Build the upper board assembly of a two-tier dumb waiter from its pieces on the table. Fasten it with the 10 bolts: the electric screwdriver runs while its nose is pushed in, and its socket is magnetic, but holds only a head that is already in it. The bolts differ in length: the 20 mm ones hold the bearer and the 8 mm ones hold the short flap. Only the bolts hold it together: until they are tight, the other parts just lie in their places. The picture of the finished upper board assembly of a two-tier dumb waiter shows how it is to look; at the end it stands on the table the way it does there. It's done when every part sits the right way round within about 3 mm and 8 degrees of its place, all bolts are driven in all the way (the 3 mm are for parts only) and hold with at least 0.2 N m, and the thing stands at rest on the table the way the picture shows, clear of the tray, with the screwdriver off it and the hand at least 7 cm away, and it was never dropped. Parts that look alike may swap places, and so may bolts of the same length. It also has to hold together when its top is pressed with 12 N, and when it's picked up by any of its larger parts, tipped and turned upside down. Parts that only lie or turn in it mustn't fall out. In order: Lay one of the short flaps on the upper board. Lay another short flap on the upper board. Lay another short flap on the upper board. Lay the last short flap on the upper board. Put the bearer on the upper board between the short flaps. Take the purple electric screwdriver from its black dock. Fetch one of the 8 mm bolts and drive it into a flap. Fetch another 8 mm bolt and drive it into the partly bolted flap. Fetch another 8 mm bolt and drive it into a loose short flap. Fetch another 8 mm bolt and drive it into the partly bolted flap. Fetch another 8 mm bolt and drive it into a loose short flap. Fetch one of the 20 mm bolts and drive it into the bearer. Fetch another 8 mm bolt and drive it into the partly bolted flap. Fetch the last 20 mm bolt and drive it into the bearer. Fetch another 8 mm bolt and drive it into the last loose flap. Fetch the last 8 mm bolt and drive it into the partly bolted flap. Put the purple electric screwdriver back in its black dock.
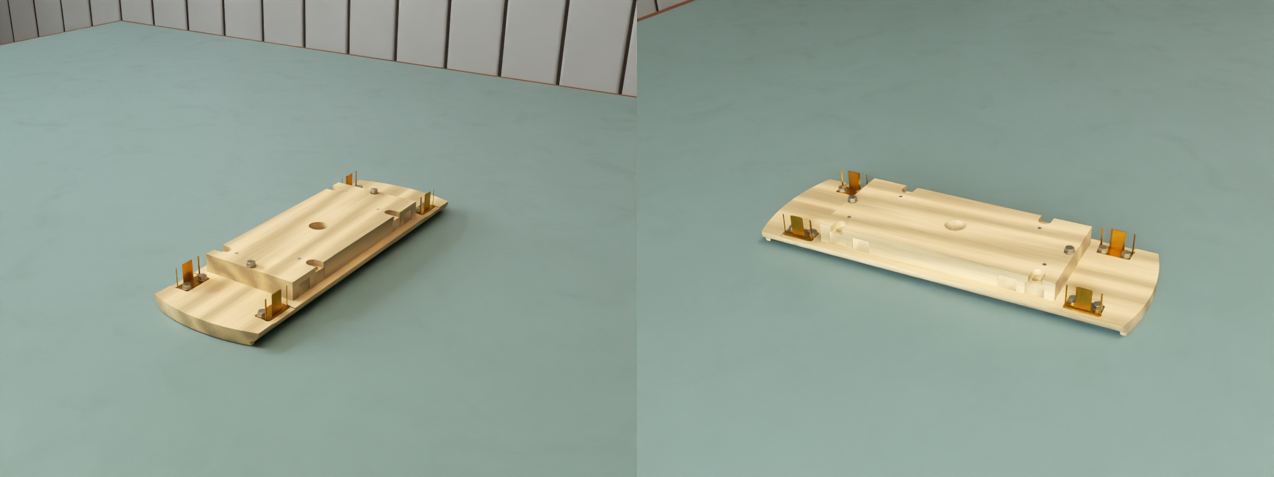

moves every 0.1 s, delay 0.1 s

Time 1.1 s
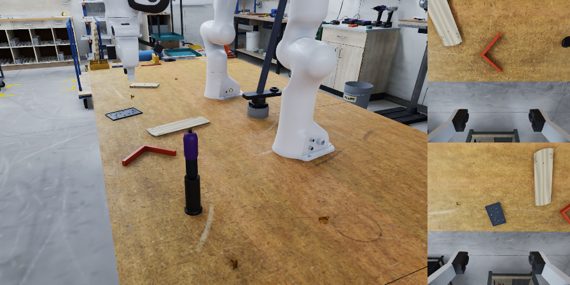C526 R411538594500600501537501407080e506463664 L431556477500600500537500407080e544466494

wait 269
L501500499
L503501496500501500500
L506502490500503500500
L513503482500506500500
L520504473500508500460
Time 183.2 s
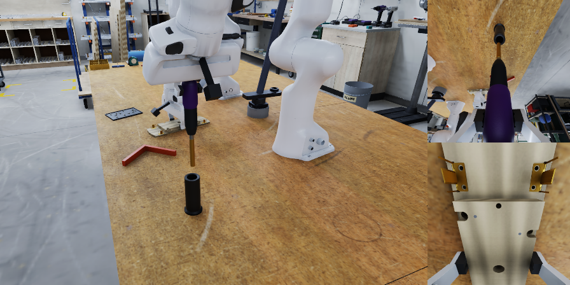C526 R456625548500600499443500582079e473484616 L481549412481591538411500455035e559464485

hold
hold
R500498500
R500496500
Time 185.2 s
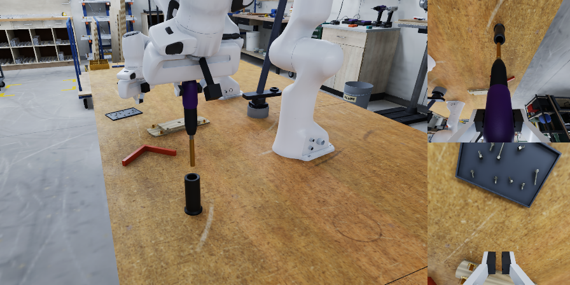C526 R408608577501600500556500583008e468476632 L481549412481591538411500455035e559464485

R459493522500527501500
R465495518500523500500
R476496513500515500500
R487498507500508501500
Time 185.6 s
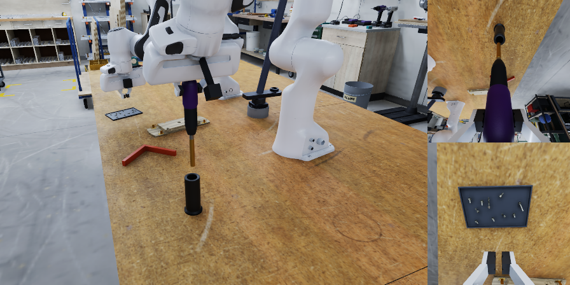C526 R393605585501600500581500559008e465477634 L481549412481591538411500455035e559464485

R495499503
hold
hold
R500500500500500500500
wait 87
R502503501500497500500
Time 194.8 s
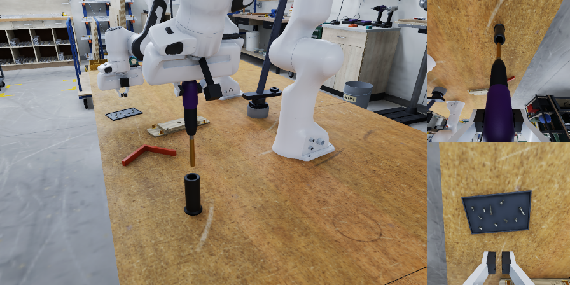C526 R392605586500600500582500557008e464477634 L481549412481591538411500455035e559464485

R505507503500493500500
R510515507501488500500
R515521509500483500500
R517527510500479500500
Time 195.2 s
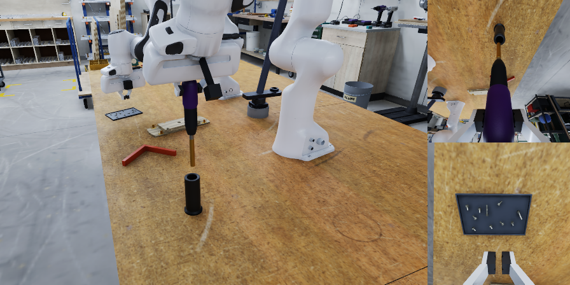C526 R396611588500600500571500571008e463478633 L481549412481591538411500455035e559464485

R515528511500480500500
R512524508500486500500
R507515503500492500500
R504508501e498504495
